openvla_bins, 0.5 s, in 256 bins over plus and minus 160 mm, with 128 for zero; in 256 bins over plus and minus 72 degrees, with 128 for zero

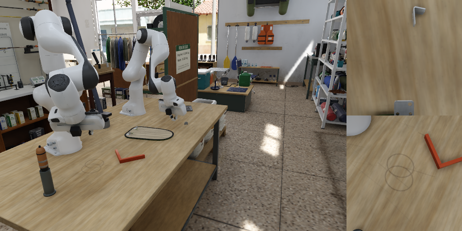R -382 72 987, -2 65 76, 100 -4 6, 56. L 3 10 1583, 16 85 50, 82 16 -54, 21. Camera 605, -2 -95 -32

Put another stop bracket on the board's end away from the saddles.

54 134 77 134 150 135 177 100 147 80 129 186 148 59
